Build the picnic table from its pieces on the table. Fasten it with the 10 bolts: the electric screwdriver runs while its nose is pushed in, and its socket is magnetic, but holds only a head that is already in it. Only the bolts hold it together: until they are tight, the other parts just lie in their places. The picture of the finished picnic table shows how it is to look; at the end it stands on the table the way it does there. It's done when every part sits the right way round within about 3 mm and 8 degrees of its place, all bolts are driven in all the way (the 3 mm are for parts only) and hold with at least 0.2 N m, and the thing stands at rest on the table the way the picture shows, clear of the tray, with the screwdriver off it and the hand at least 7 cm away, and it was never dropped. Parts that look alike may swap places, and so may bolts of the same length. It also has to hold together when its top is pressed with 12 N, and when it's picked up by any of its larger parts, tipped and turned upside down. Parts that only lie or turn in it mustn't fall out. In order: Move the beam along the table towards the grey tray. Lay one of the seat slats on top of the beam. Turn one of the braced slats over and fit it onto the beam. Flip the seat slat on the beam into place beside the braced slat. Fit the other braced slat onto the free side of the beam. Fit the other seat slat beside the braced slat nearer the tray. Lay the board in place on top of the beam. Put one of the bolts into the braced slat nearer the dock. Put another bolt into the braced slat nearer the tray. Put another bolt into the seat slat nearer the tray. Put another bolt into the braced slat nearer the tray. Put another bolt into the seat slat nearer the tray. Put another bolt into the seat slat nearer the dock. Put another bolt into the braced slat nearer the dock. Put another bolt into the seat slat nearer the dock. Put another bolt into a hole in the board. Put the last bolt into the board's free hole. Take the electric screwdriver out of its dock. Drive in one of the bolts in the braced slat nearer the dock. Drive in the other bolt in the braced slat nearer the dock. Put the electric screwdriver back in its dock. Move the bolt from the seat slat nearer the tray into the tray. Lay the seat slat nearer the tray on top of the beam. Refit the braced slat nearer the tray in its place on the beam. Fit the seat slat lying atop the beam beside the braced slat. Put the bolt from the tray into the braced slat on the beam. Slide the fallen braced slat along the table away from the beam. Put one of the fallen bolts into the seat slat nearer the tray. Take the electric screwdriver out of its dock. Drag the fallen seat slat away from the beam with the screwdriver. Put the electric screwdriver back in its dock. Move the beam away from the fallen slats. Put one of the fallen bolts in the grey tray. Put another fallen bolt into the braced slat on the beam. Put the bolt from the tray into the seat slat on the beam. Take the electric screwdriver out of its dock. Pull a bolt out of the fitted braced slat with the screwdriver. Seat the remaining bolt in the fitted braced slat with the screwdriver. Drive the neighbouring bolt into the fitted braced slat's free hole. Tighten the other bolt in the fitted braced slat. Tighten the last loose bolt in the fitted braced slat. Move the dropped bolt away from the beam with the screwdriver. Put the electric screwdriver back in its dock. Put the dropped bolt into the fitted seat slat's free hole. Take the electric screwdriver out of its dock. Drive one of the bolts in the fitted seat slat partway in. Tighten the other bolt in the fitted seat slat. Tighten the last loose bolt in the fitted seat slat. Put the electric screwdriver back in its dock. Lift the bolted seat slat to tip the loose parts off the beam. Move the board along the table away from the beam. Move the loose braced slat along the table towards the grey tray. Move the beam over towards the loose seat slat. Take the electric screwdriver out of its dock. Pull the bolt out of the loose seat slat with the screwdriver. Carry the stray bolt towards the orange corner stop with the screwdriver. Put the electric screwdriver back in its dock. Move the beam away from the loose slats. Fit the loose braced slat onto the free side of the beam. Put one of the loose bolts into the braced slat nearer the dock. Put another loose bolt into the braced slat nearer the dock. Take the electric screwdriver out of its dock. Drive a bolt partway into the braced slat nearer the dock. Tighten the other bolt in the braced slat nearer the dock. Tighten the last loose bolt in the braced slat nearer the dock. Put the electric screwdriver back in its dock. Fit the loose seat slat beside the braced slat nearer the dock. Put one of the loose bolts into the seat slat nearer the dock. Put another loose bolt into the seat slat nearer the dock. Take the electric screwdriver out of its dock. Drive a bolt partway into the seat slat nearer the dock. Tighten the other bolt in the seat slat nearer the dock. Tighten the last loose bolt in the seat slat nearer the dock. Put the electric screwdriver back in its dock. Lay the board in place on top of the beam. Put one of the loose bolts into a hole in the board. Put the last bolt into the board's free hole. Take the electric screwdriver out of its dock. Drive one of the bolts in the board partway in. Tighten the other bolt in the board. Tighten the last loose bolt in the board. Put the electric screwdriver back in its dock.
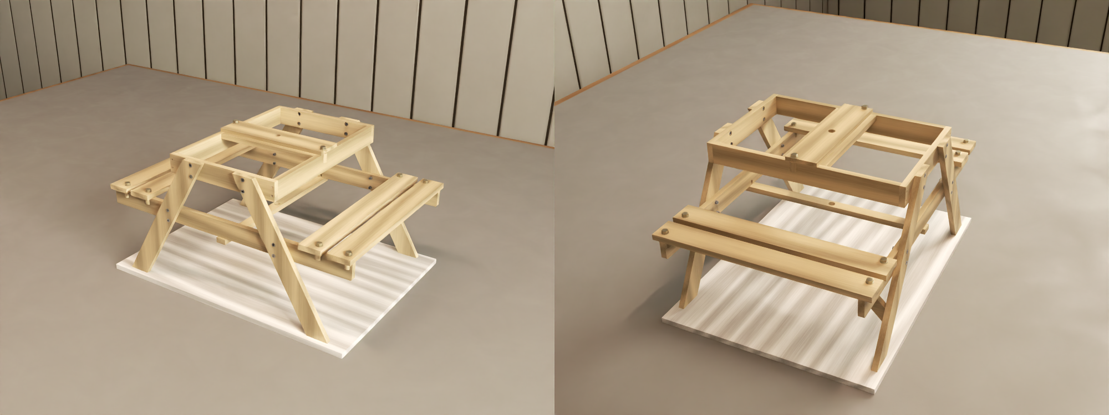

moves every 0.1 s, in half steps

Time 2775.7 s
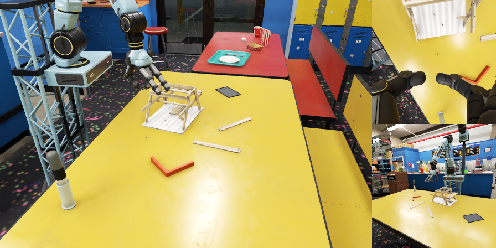C530 R448619551504600496582495444018t500472658i530624657m500513660r470624657e388461600

R543510589501482498500t500510500
R543510589503482499500t500504500m500499500
R543510589503484499500t500503498i500498502m500493497r500498502
R541510588503484499500t500507495i500493506m500486492r500494505
R541510588502484501500t500512493i500493506m500481488r500493506e522508530
